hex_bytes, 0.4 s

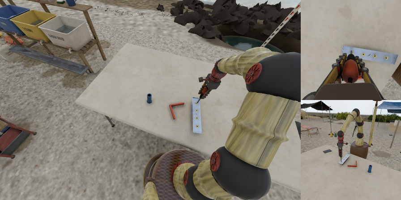R 393 699 487, -1 100 1, 3 1 -100, 31. Base. Camera 869, 0 85 53, 100 0 0

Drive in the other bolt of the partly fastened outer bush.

7F680B820800800800E32800800800
